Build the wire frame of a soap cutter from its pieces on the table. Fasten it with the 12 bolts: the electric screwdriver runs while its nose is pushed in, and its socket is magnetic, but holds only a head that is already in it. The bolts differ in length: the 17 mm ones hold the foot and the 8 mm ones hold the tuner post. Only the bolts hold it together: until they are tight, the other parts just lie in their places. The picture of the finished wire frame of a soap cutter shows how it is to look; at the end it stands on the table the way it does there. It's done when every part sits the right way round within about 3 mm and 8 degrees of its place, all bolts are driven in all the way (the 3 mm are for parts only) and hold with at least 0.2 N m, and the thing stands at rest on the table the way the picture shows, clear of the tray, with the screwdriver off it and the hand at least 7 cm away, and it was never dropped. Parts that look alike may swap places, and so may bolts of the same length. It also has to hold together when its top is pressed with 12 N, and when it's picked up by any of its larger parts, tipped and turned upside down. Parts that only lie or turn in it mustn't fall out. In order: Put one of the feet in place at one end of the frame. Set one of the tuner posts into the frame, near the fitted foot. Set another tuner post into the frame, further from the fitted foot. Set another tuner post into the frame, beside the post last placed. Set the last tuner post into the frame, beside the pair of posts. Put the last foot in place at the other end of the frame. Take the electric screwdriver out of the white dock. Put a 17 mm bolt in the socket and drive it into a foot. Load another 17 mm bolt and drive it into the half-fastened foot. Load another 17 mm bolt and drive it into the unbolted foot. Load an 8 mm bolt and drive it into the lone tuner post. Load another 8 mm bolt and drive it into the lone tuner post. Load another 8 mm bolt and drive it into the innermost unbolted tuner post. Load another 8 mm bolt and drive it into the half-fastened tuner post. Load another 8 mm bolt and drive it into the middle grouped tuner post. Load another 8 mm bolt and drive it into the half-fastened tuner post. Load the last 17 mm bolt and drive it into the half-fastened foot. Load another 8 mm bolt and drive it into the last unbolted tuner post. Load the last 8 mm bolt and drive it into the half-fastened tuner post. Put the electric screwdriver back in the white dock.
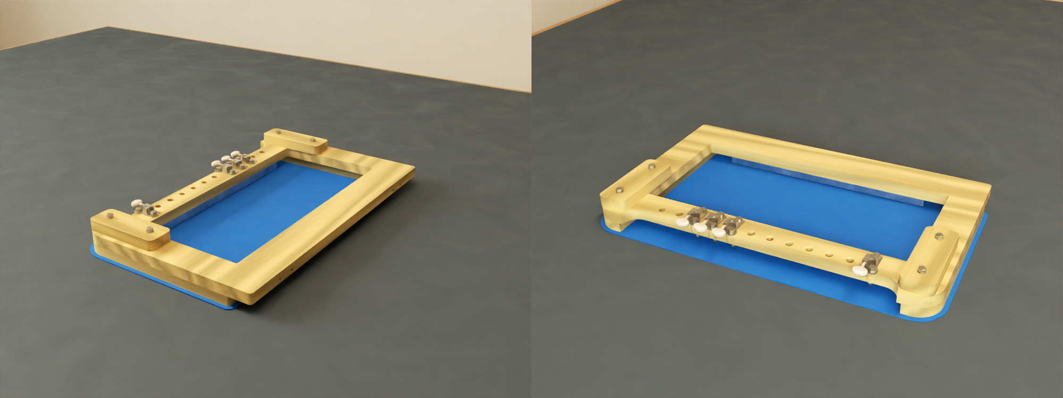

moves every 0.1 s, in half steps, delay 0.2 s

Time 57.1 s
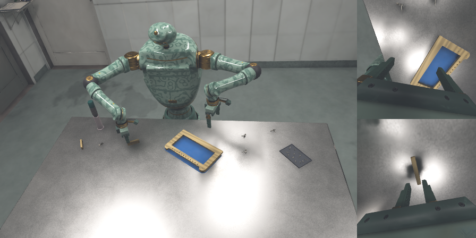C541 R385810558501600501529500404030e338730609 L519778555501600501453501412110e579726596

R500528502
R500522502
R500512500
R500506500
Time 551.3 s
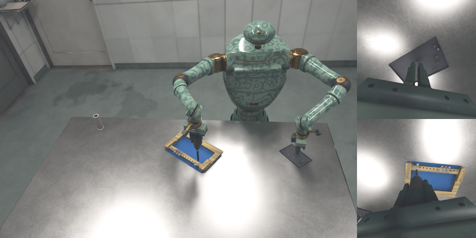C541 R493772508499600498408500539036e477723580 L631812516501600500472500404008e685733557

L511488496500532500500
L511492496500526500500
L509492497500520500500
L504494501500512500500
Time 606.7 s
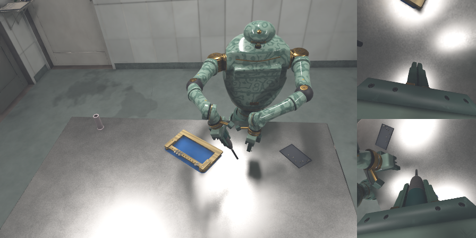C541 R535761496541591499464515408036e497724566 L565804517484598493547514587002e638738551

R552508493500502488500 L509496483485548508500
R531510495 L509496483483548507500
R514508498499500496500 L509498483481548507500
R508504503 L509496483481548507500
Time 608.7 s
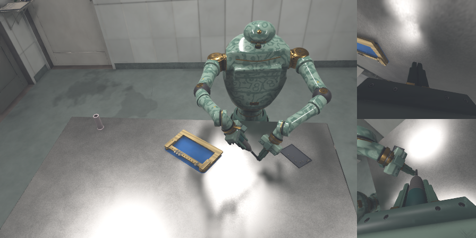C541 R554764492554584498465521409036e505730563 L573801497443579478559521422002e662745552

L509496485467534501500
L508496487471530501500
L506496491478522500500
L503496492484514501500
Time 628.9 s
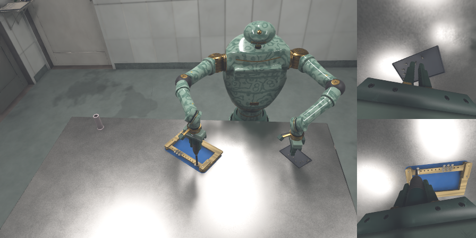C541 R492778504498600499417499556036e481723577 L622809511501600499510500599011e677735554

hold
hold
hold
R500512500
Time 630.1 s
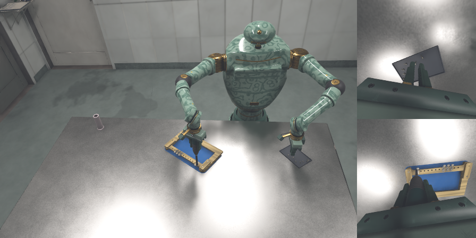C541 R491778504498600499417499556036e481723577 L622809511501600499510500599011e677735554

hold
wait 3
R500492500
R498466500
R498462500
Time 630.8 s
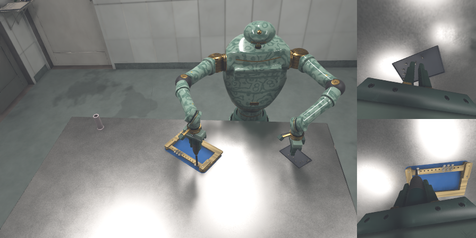C541 R491778504498600499417499556036e481723577 L622809511501600499510500599011e677735554

R500470502
R502486502
hold
hold
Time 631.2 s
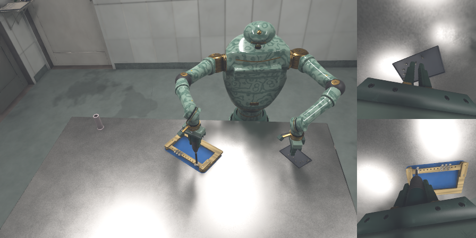C541 R491772504499600499417500556036e481720577 L622809511501600499510500599011e677735554

hold
hold
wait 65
L502502502
L504508503
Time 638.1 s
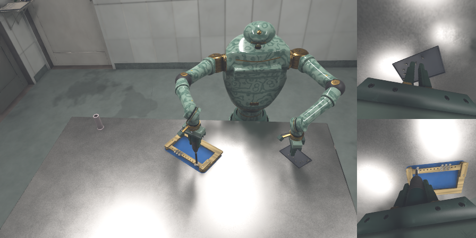C541 R491772504499600499417500556036e481720577 L622809511501600500510500599011e677735554

L506514501500502500500
L506520501
L506522501500502500500
L504522501
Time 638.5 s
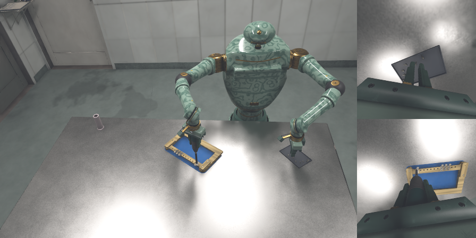C541 R491772504499600499417500556036e481720577 L623812511501600500511500599011e677736554

L504520501500502500500
L502516502
L502508502
L502504500498500500500
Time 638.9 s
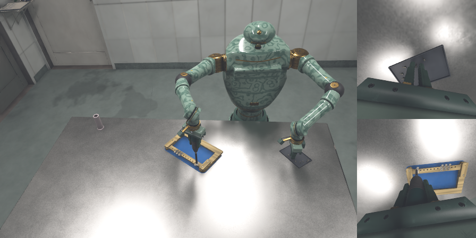C541 R491772504499600499417500556036e481720577 L624817511501600500513500599011e677739554

L502502500
L500502502
hold
hold
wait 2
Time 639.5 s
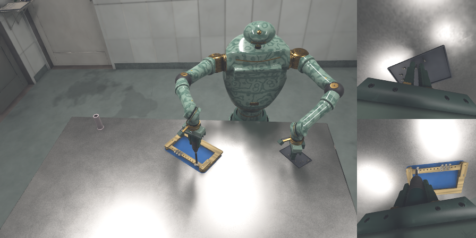C541 R491772504499600499417500556036e481720577 L624817511501600499513501599011e677740554

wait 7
L500502502500500500496
hold
L500502502500500500497
hold
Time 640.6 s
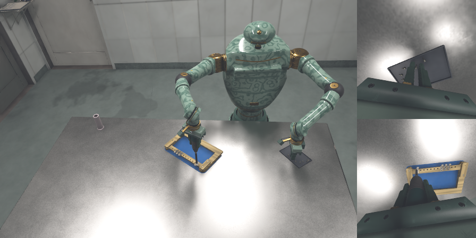C541 R491772504499600499417500556036e481720577 L624817511501600499512500599007e677740554

hold
hold
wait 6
L502500502
L504500503
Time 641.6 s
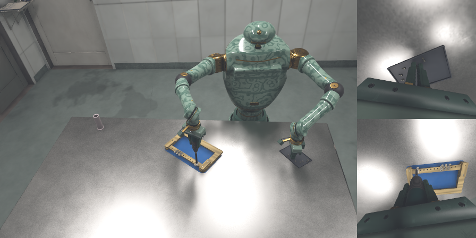C541 R491772504499600499417500556036e481720577 L624817511501600499512500599006e677740554

L508500503
L510500504
L510498504
L506498503
L504498503
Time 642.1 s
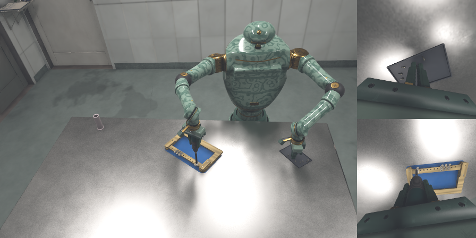C541 R491772504499600499417500556036e481720577 L625817512501600499512500599006e678739554

hold
hold
L500498502500500500505
hold
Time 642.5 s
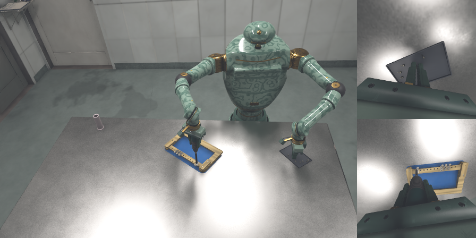C541 R491772504499600499417500556036e481720577 L626817512501600500513500599006e679739555

hold
hold
hold
hold
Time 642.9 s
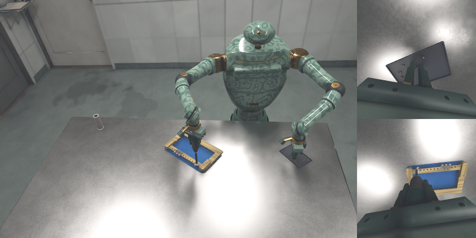C541 R491772504499600499417500556036e481720577 L626817512501600500512500599011e679739555

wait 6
L498500502
L494500501
L491500503
L491500503
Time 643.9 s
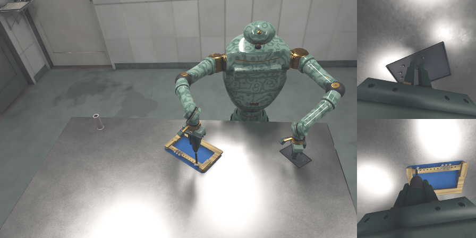C541 R491772504499600499417500556036e481720577 L626817512501600500512500599011e679739555

L491500503
hold
hold
hold
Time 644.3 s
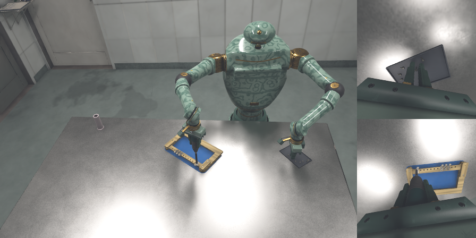C541 R491772504499600499417500556036e481720577 L624817512501600500512500599011e677739554

L500500502500500500496
hold
hold
hold
hold
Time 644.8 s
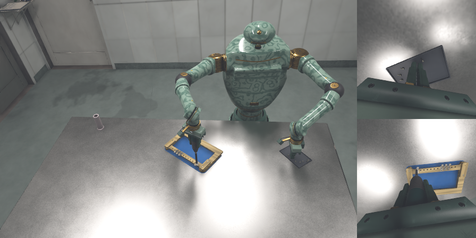C541 R491772504499600499417500556036e481720577 L624817512501600500513500599004e677739554

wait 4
L500500502500500500497
hold
hold
hold
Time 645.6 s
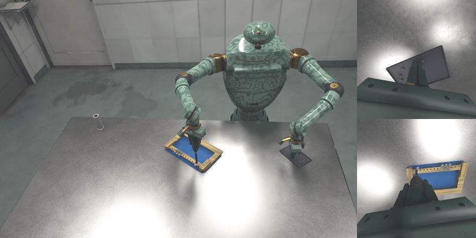C541 R491772504499600499417500556036e481720577 L624817512501600500512500599002e677739554

hold
L502502500500500500504
hold
hold
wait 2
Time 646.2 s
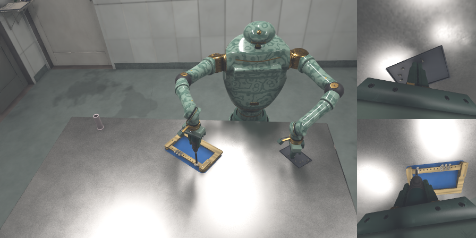C541 R491772504499600499417500556036e481720577 L624817512501600500513500599002e677740554

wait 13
R502494502 L502498500
R502492502 L502496500
R502486502 L500488502
R500482502 L500480502
R504476503 L498476502500504502500
R510472502500498498500 L496474501499510504500
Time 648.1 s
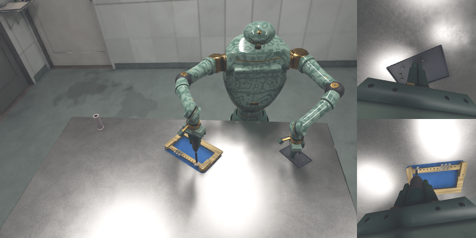C541 R491771504499600499417500556036e481719577 L624816512501600500513500599002e677739554

R526472504501494492500 L489474502499518506500
R541476509500492486500 L483478505499528508500
R563482513501488480500 L475484506496540510500
R582490516502486474500 L469488505494550511500
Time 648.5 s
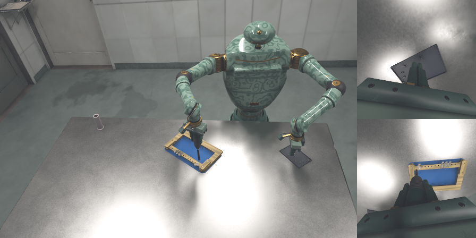C541 R495766505503600500416503554036e482717577 L622811512498600499522501597002e678736554

R597494516503482470500 L465492504492556513500
R603496516501482468500 L465494504491558515500
R607494516500480465500 L465494504489558514500
R604494518498480465500 L462494506487558514500
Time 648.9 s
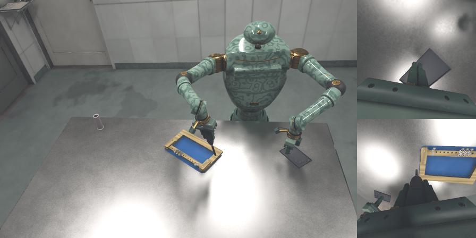C541 R513764508522597503412519544035e482718577 L615809513489599497557508582002e678736554

R601494517497482467500 L462494506485558514500
R595496516497484469500 L464494506484558513500
R582502516498488473500 L464494506482558513500
R567506513497492479500 L464494508480556513500
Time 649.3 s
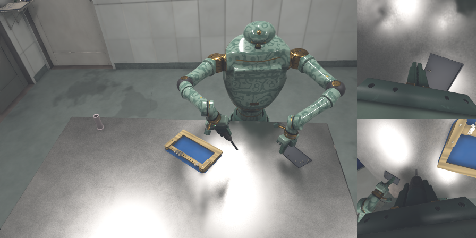C541 R535764511544589506414540532036e483724575 L607808514478597496585522548002e678737554

R547510510498494486500 L462494508480556513500
R529510507499496492500 L464492506478556512500
R515510505 L465492504476556512500
R508506501 L465490504474554512500
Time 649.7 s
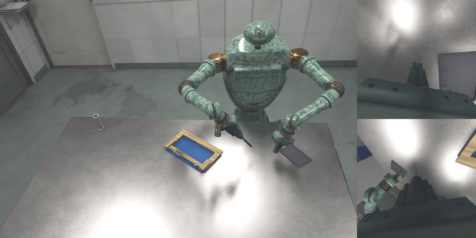C541 R548766513555583508419552526036e484730573 L599807515467594494594534505002e678739554

R502502500 L463492504474554512500
L462494506472554511500e492502499
R500498502 L464494506470552511500
L464490506468552511500
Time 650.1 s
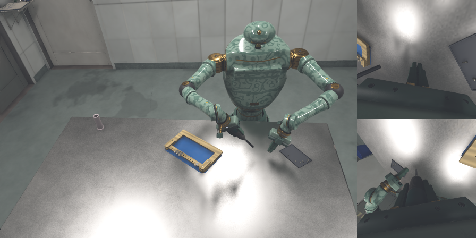C541 R550768513556582509419552526036e485732573 L591806515456590492584538460002e677741554

L464490508468550509500
L464492508466550508500
L464492508464548510500
L466492506464546510500
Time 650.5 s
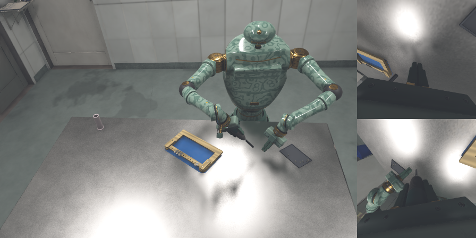C541 R550768513556582509419552526036e485732573 L582804516446584491554526420002e675742554

L471492505466542508500
L477494504472534507500
L483494503479524506500
L487496504485516504500
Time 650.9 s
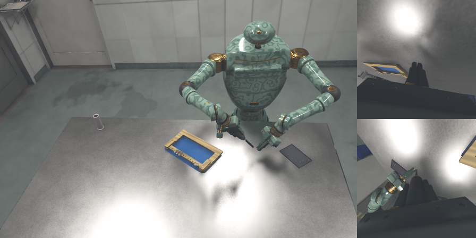C541 R550768514556582509419552526036e485732573 L576803517438578489528509404002e674744554

L493496503492508501500
L498498502
hold
hold
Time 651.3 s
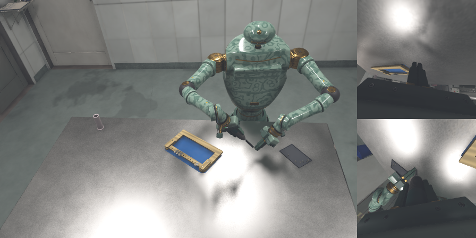C541 R550768514556582509419552526036e485732573 L574802518436576489518500402002e673745554

hold
hold
L500498502500502500500
hold
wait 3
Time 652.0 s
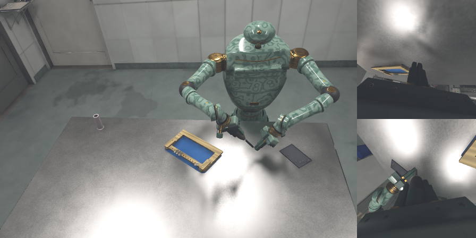C541 R550768514556582509419552526036e485732573 L573802518436576489517500401002e673745554

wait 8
R502498502
R505504505
R507506505
R508506503 L502496500
R506504503
hold
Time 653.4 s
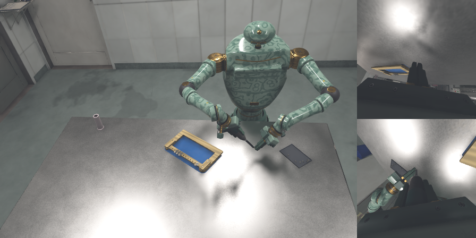C541 R550769514556583509419552526036e485733573 L574802518436576489517500401002e673745554

R502498502
R502500502
L500498502
hold
hold
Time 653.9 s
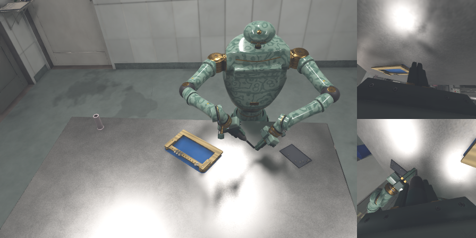C541 R551770514556582509419552526036e485733573 L574802518436576489517500401002e673745554

hold
hold
hold
hold
hold
R502498502
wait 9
R504496501508512501500
R504496499516526503500
R504496499520530503500
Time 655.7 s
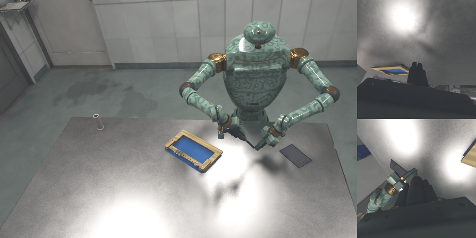C541 R551770514556583509419552526036e485733573 L574802518436576489517500401002e673745554

R502498500522532502500
R502498500522532504500
R502498502522532504500
R502498502522532504500
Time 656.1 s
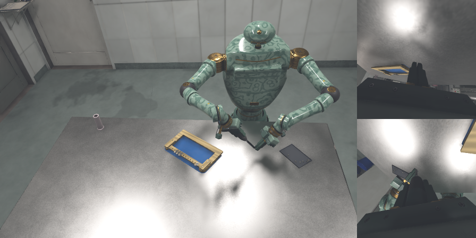C541 R552770514556583509425545549036e486733572 L574802518436576489517500401002e673745554

R502498502522532502500
R500498502520530503500
R501498504520530503500
R500498502522532504500
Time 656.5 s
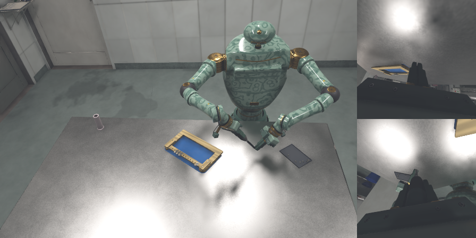C541 R552770514556583509439533572036e486733572 L574802518436576489517500401002e673745554

R500500500522532504500
R502500500522530504500
R502498500522530504500
R504496503522532504500
